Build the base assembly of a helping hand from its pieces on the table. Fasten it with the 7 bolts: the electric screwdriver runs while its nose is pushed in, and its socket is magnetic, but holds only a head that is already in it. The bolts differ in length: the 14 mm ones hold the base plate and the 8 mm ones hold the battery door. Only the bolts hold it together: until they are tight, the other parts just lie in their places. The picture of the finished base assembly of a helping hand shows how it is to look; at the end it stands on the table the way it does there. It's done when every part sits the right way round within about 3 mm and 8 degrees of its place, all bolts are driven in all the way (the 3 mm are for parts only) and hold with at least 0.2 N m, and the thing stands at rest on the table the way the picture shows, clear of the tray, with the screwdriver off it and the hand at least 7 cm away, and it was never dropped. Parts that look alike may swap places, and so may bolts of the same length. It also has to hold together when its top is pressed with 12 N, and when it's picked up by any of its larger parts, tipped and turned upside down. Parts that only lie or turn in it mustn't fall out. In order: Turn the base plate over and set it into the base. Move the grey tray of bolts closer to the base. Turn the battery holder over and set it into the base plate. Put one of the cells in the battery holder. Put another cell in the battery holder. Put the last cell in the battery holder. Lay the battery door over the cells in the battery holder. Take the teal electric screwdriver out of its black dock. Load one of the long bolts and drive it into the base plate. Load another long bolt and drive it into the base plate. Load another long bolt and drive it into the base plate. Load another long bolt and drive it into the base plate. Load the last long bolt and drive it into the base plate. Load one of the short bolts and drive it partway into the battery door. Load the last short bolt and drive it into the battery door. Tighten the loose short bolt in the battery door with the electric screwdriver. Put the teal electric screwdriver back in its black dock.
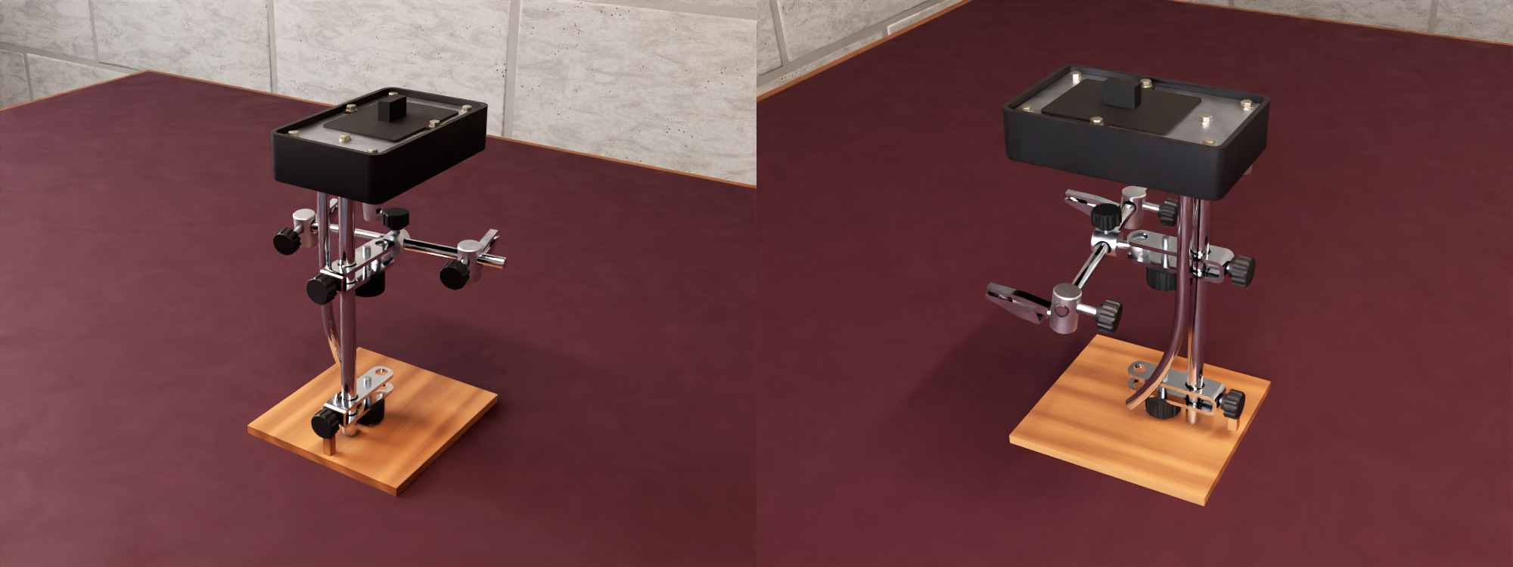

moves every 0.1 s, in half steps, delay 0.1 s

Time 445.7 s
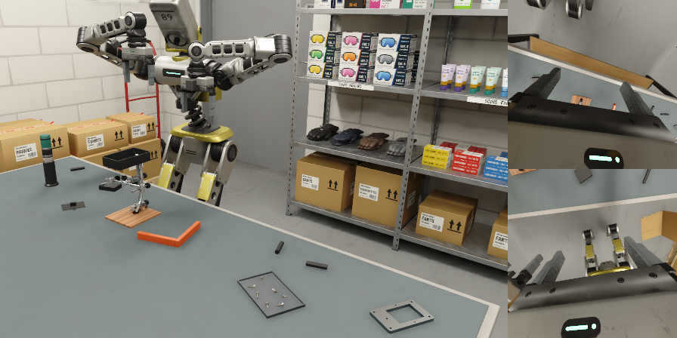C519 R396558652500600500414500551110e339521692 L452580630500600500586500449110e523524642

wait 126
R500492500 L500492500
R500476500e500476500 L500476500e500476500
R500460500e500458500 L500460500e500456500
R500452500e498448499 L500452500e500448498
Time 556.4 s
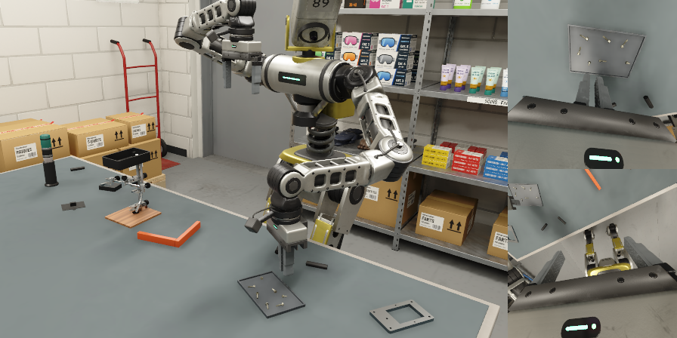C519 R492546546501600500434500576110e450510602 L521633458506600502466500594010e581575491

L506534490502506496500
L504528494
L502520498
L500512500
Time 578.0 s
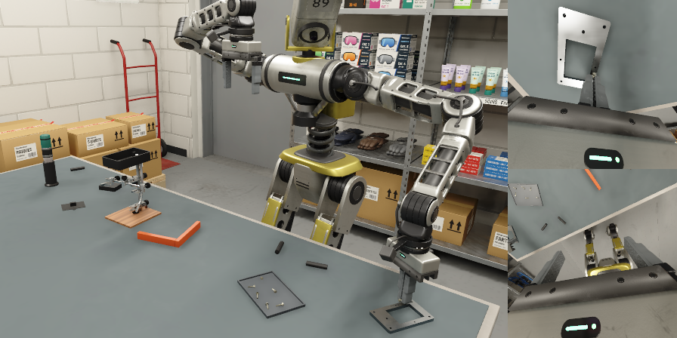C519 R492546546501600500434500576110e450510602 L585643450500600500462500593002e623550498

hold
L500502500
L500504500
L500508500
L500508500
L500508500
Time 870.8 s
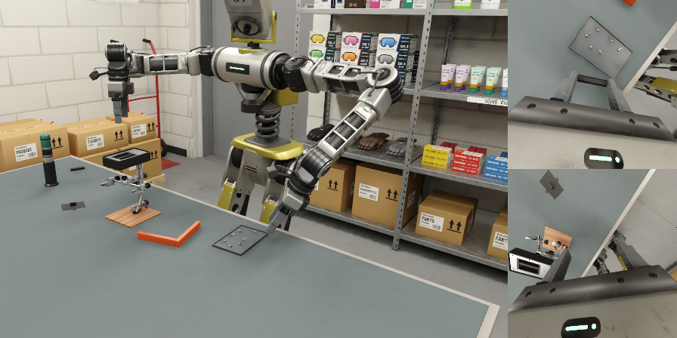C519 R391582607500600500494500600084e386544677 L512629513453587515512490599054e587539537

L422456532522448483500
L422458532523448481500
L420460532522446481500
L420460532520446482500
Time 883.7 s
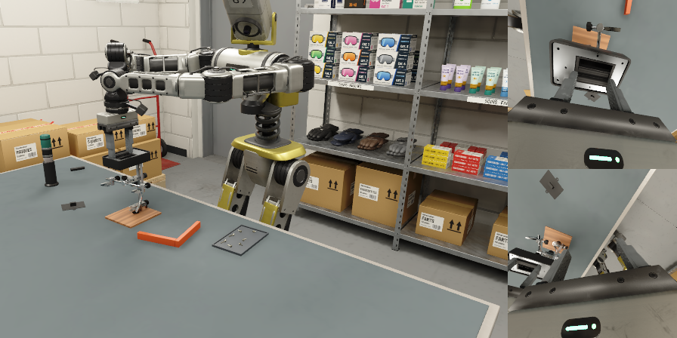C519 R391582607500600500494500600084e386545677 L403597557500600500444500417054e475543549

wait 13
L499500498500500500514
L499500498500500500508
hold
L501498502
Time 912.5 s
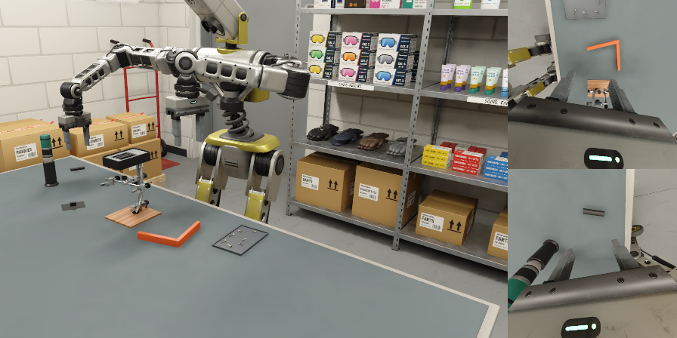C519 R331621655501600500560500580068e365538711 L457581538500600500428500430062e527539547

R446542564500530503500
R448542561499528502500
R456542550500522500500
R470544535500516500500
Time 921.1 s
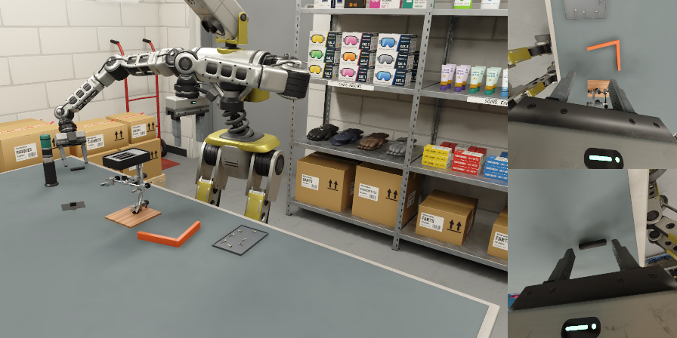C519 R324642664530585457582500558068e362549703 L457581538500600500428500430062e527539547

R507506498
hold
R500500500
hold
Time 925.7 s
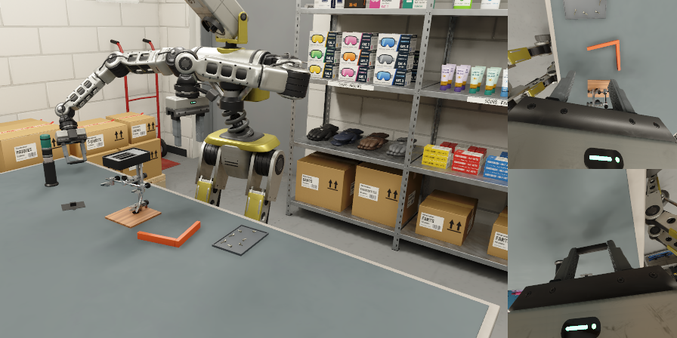C519 R326638662530585456582501557054e362545705 L457581538500600500428500430062e527539547

hold
hold
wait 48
E506500
E520500
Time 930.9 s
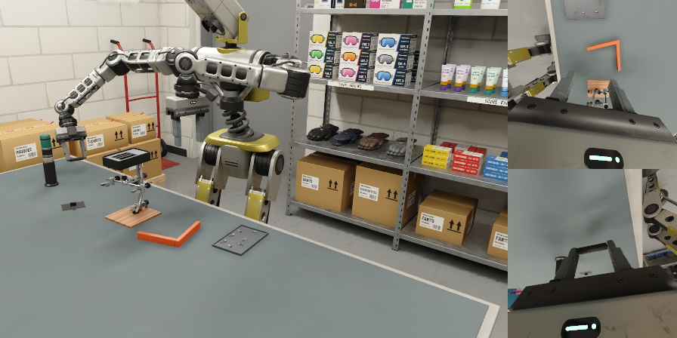C519 R326636662530584456582500557054e363544706 L457581538500600500428500430062e527539547

E533500
E532500
hold
hold
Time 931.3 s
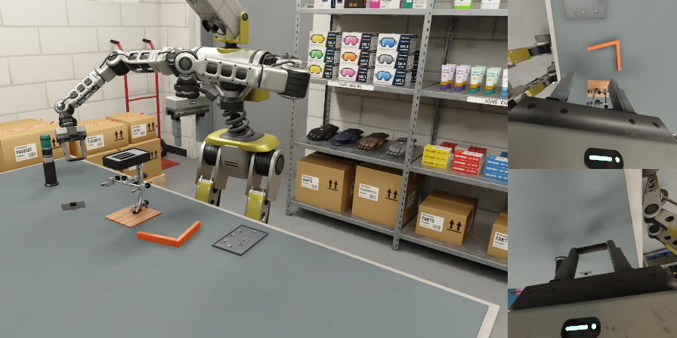C519 R326636662530584456582500557054e363544706 L457581538500600500428500430062e527539547

hold
hold
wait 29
R503496497
R503490494500498500500
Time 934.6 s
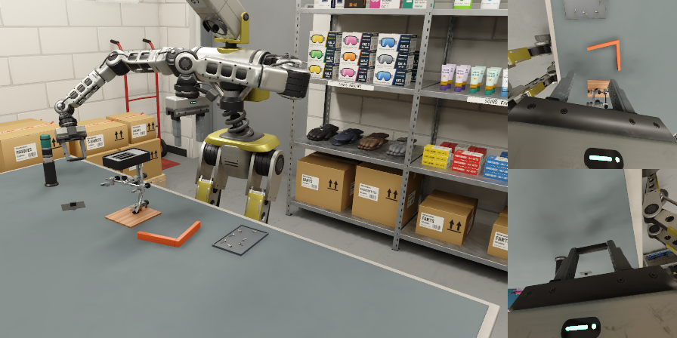C519 R326636662530584456582500557054e363544706 L457581538500600500428500430062e527539547

R511480483501498501500
R523472470503498503500
R536462454506496506500
R545456438506494508500
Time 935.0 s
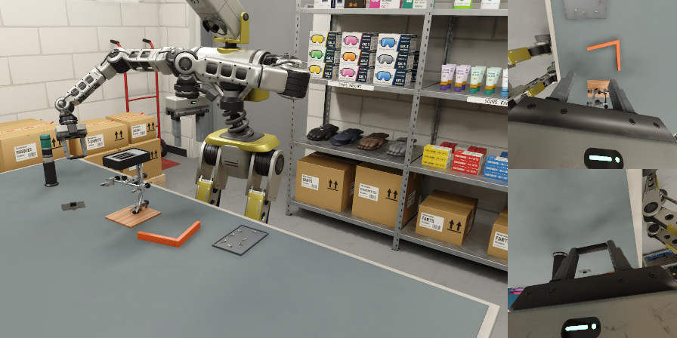C519 R328632659530585457582501558054e364541708 L457581538500600500428500430062e527539547

R552456431506494508500
R557458427506494508500
R557458427507492507500
R558460425509492508500
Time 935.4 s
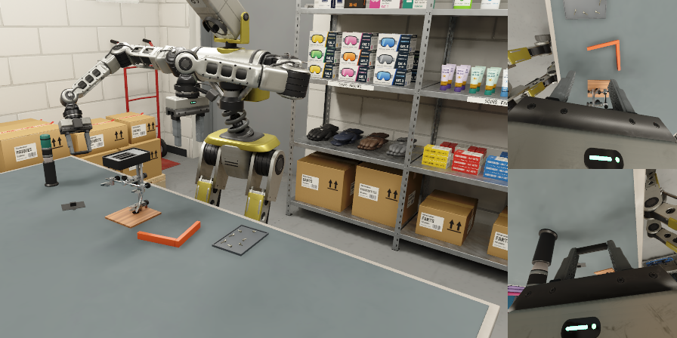C519 R339623645526589463579503562054e366537712 L457581538500600500428500430062e527539547

R558460425509494508500
R556460424506494508500
R556462424506494508500
R558464422509494508500
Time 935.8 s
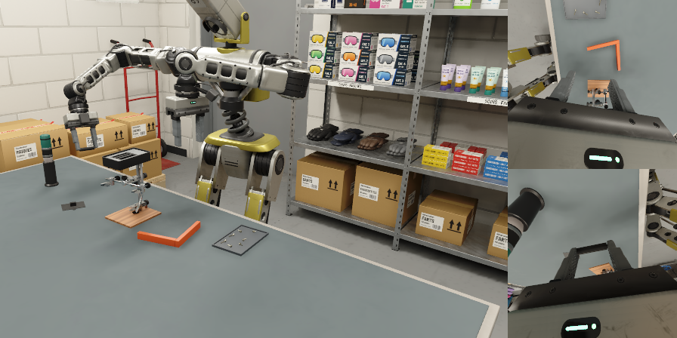C519 R351614629522593469575505566054e364538709 L457581538500600500428500430062e527539547

R558464422509494508500
R559464424507492507500
R559464424507492507500e477528420
R558466422509492508500
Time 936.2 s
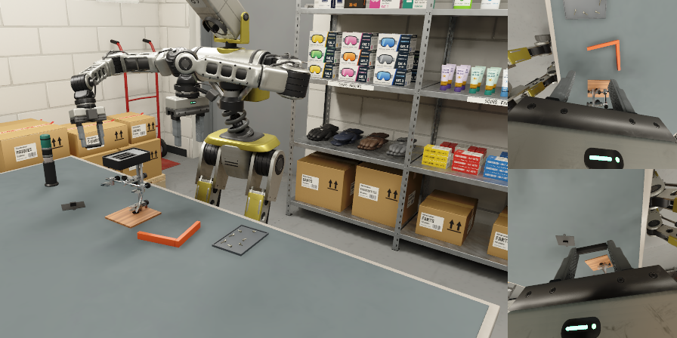C519 R363606613517595476571505570054e359546698 L457581538500600500428500430062e527539547

R556466421509494508500
R558468422509494508500
R559470424507492507500
R561474422507492507500
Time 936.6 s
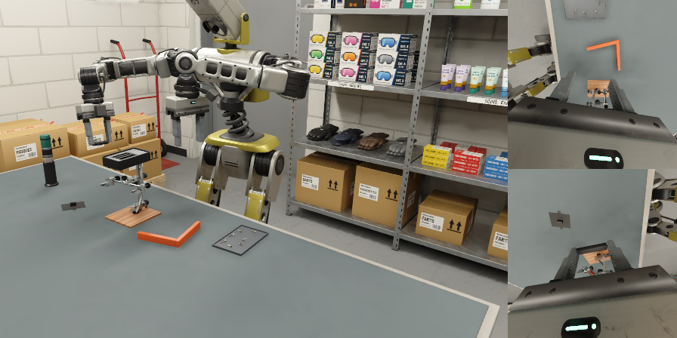C519 R376599596512598483567505574054e356550677 L457581538500600500428500430062e527539547

R559474421509492508500
R561474420509492508500
R561474420507492507500
R559474421507494507500
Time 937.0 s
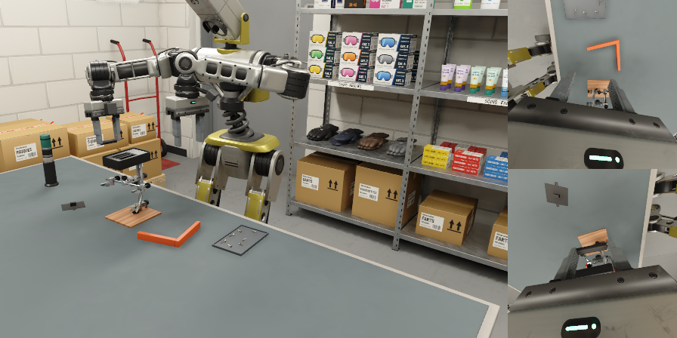C519 R388593579508599490563503578054e360551652 L457581538500600500428500430062e527539547

R558474422507494507500
R559478424507492507500
R555486431509492505500
R547496442506494506500
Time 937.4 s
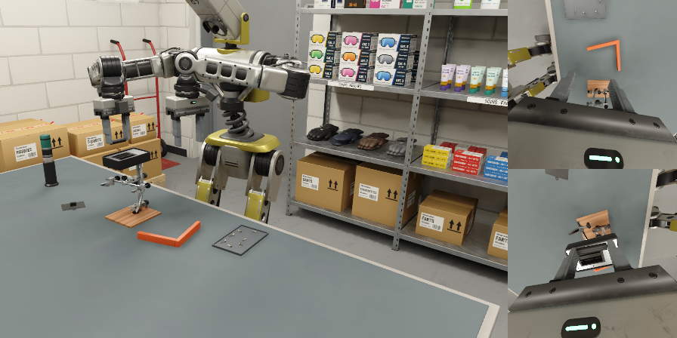C519 R401588563503600496558501581054e371547630 L457581538500600500428500430062e527539547

R532506458503496503500
R517516477501498501500
R507518490
R503516497
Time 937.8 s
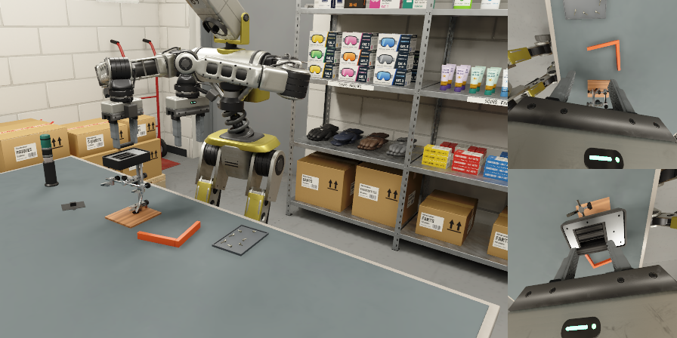C519 R408589553501600500556500583054e381546619 L457581538500600500428500430062e527539547

hold
R500504500
hold
hold
hold
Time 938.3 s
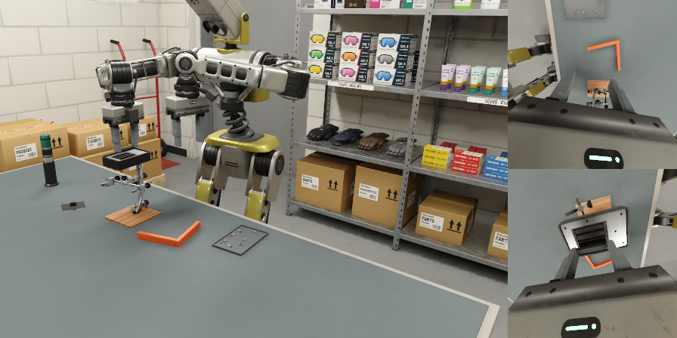C519 R409591553501600500556500583054e381547619 L457581538500600500428500430062e527539547

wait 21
R500500500501500501500
R500502500504500498500
R501506501507500496500
R503510503510498493500
R504512501510498493500
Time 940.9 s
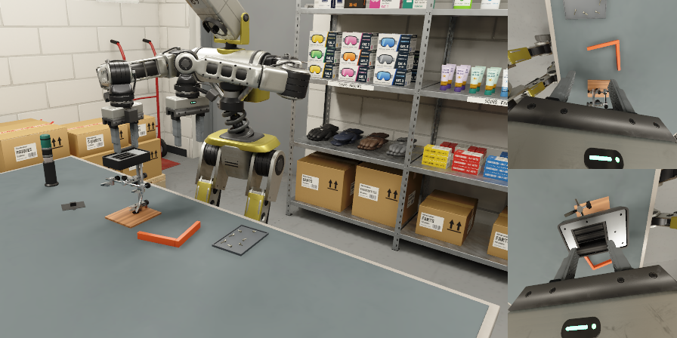C519 R409592553502600503556497583054e382547618 L457581538500600500428500430062e527539547

R503510500
R500506500
hold
hold
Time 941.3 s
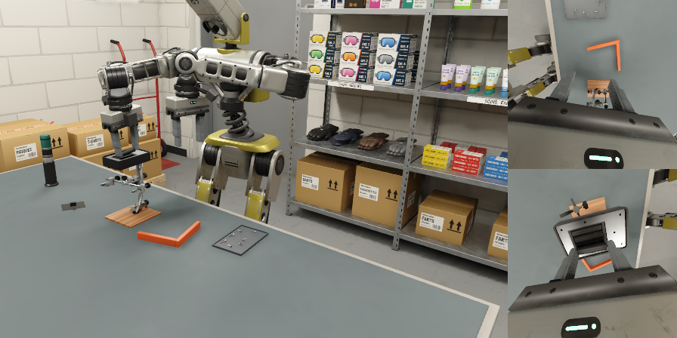C519 R409593553505600507555491583054e383548617 L457581538500600500428500430062e527539547

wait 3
R500502500
R500506500
R500508500
R499508501
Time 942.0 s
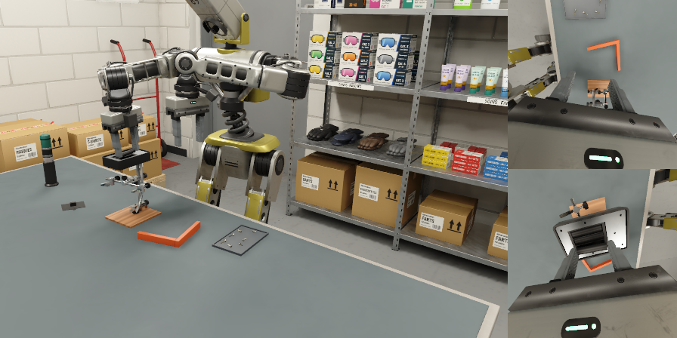C519 R409594553505600507555491583054e383548617 L457581538500600500428500430062e527539547

R500506500
R499504499
R500502497
R500502497
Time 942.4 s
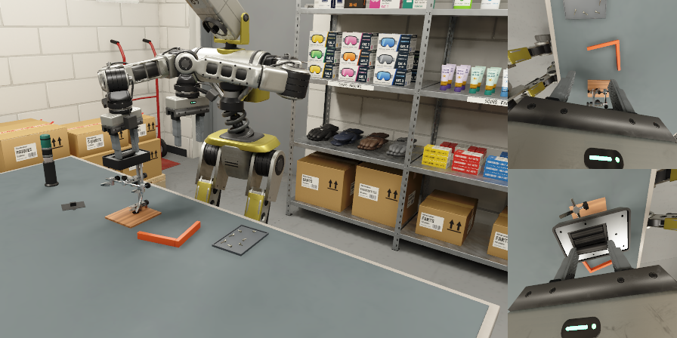C519 R409595553505600507555491583054e383549617 L457581538500600500428500430062e527539547

R499502496
R497500497
R497500497
R500500500
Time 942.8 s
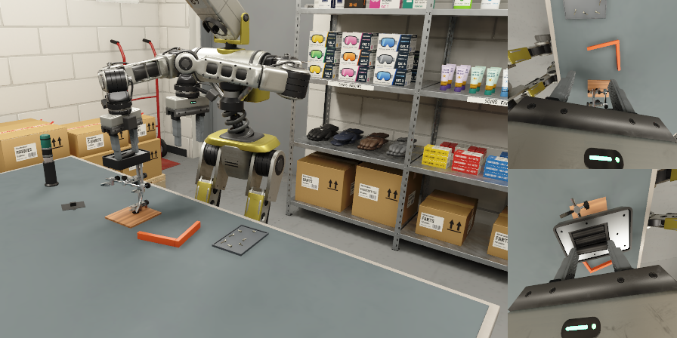C519 R409596553505600507555491583054e384549617 L457581538500600500428500430062e527539547

hold
hold
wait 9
R500500500499500501500
R500500500496500504500
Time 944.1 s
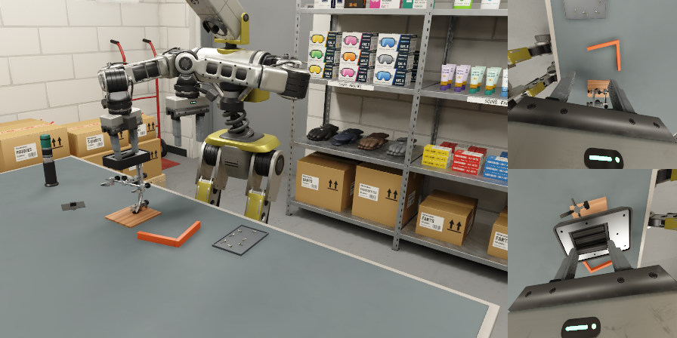C519 R409596553505600507555491583054e383549617 L457581538500600500428500430062e527539547

R499502499493500504500
R499502499493500504500
R499504499493502504500
R499506499496502504500
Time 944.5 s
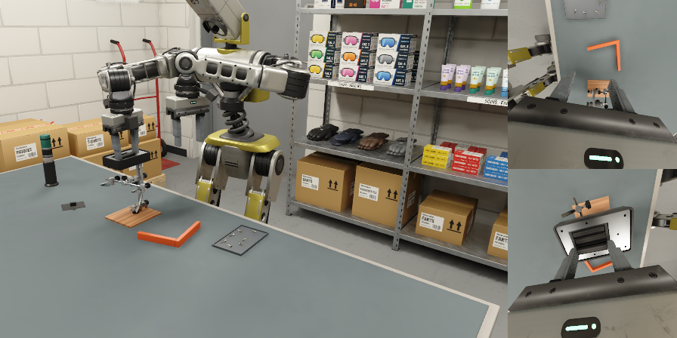C519 R409596553502600503555496583054e382549618 L457581538500600500428500430062e527539547

R499506499497500503500
R499506499
R500500500500500500500
hold
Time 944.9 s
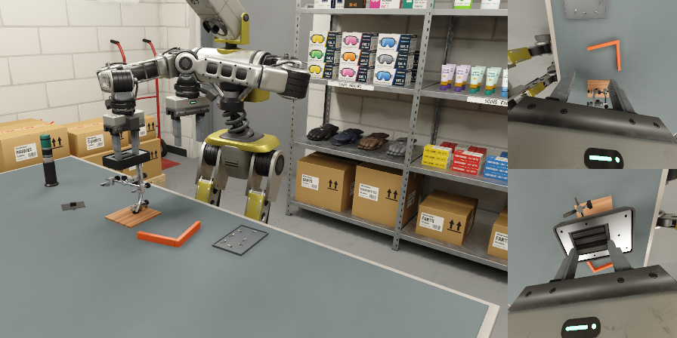C519 R409597553500600500556500583054e381549619 L457581538500600500428500430062e527539547

hold
hold
hold
hold
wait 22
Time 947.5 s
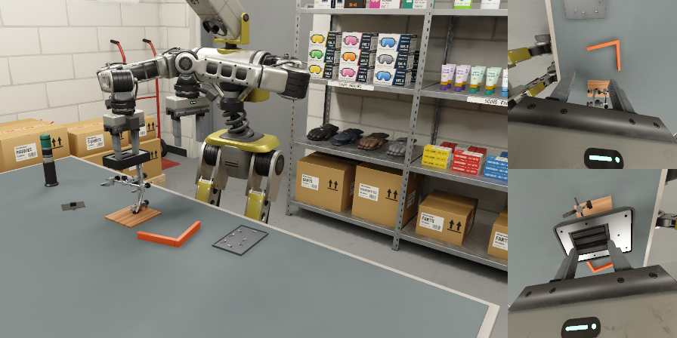C519 R409597553500600501556499583054e382549619 L457581538500600500428500430062e527539547

hold
hold
hold
hold
R499500499
R500500497
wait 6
R501500499499500499514
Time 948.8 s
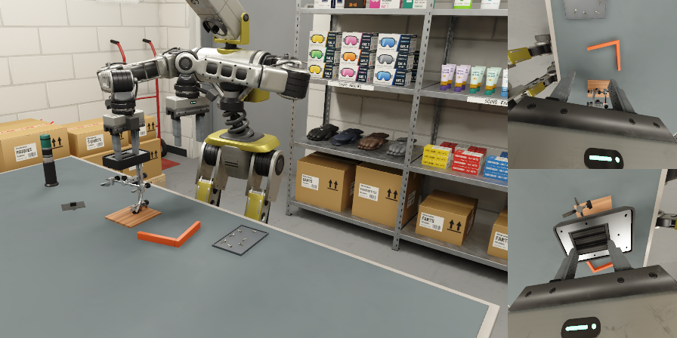C519 R409597553500600501556499583054e382549619 L457581538500600500428500430062e527539547

R501500499499500499508
hold
hold
hold
hold
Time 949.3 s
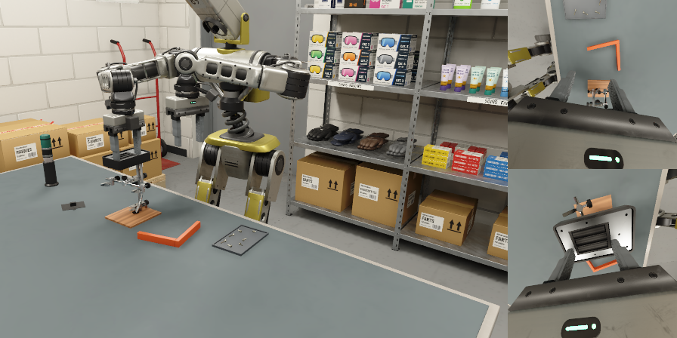C519 R409597552501600500556499583068e382549619 L457581538500600500428500430062e527539547

hold
hold
R500498500
R500494500
R500488500
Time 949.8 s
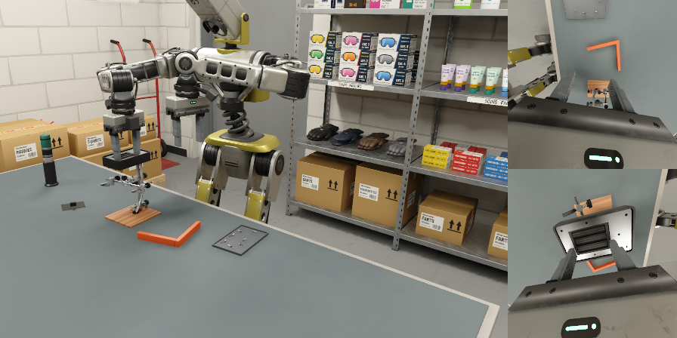C519 R409596553501600500556499583062e382549619 L457581538500600500428500430062e527539547

R501478499499500501500
R501474499
R500476500
R499482499
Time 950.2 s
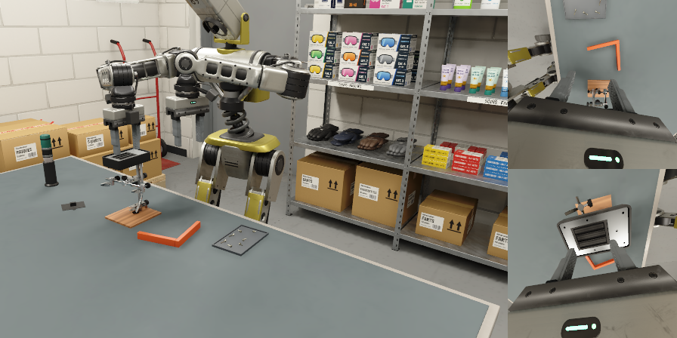C519 R409592552500600500556500583062e381547618 L457581538500600500428500430062e527539547

hold
R500498500
hold
hold
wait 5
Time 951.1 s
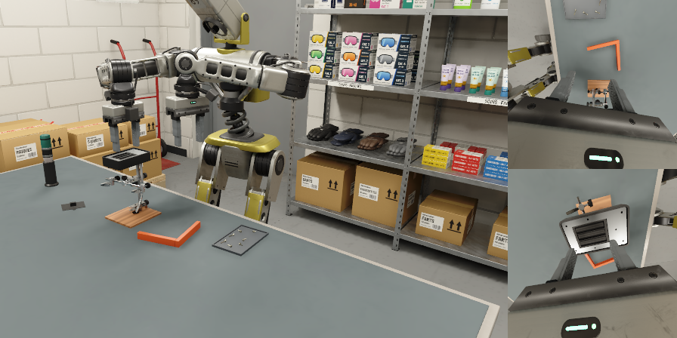C519 R409590552500600500556500583062e382546618 L457581538500600500428500430062e527539547

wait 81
R496496502500502500500
R490492504500508500460
R475490512500522500460
R457492519500536500466
R434502528500554500500
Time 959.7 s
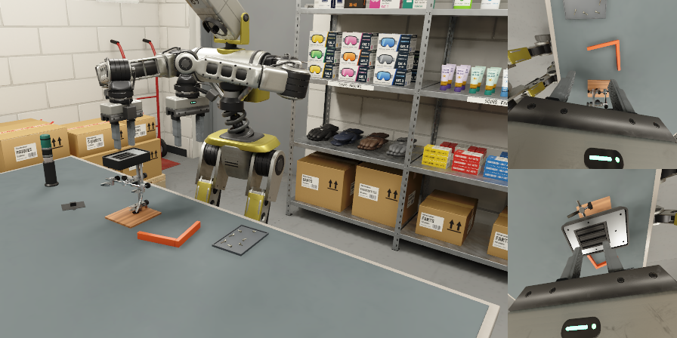C519 R407589553500600500562500579023e380545620 L457581538500600500428500430062e527539547

R422514536500566500500
R416530536500574500500
R419540533500576500500
R423552534500578500500
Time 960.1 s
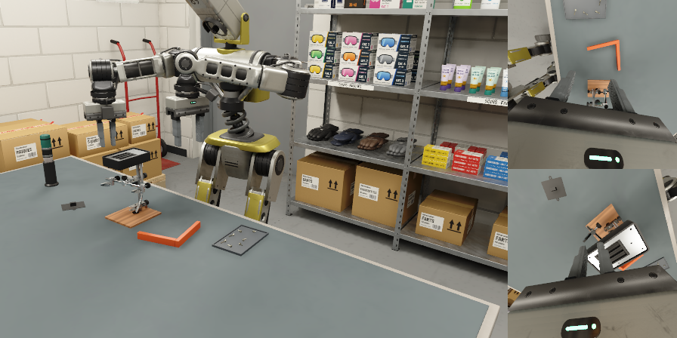C519 R391591560500600499590500543020e372547629 L457581538500600500428500430062e527539547

R426558534500576500500
R430566533501576501500
R434570528501576501500
R437574525500578500500
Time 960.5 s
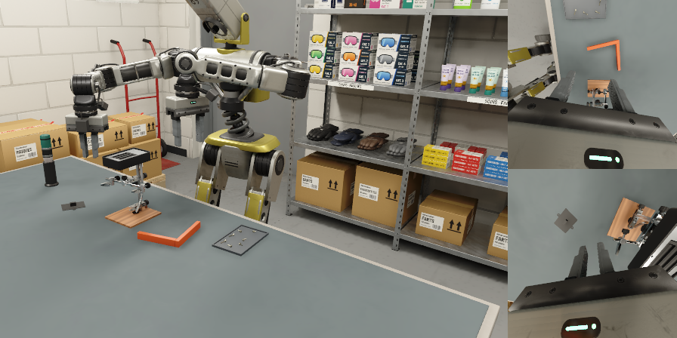C519 R375604567500600500599500488020e366553639 L457581538500600500428500430062e527539547

R441578524500578500500
R444580524500576500500
R450580524500572500500
R457576519499562501500
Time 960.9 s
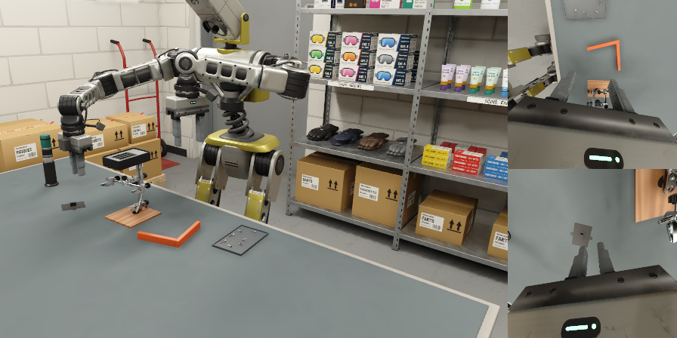C519 R363620572500600500577500436020e365560644 L457581538500600500428500430062e527539547

R466570515499550501500
R480558509500530500500
R490546504500514500500
R497532500500506500500
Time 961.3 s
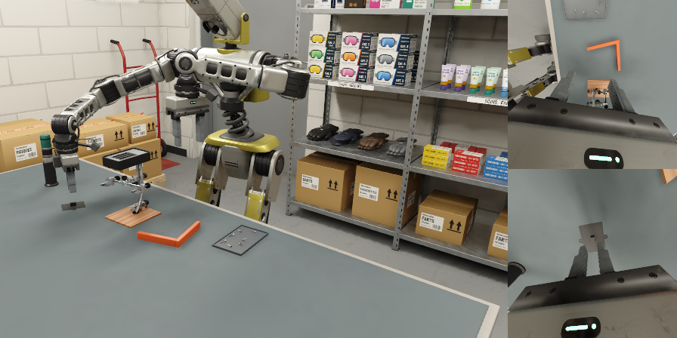C519 R355635576500600500549500413020e366566646 L457581538500600500428500430062e527539547

R500520500
hold
hold
hold
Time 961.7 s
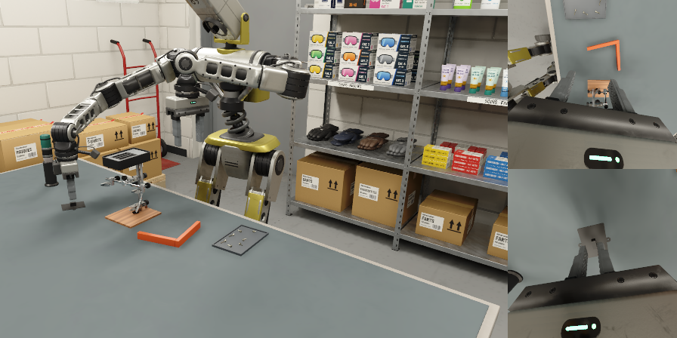C519 R355640576500600500546500411020e368568645 L457581538500600500428500430062e527539547

R500500500
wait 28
R500502500
R500506497
R501510496
R500510497
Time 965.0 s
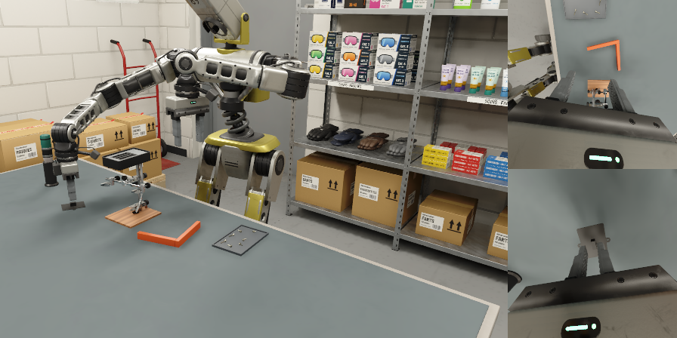C519 R355641576500600500546500411020e368568644 L457581538500600500428500430062e527539547

R500510497
R500510497
R500512497
R500512500
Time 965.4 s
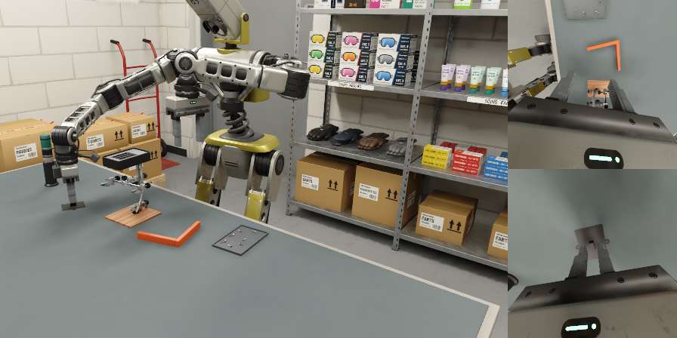C519 R355643575500600500546500411020e369569643 L457581538500600500428500430062e527539547

R500512500
R500510500
R500510500
R500510500
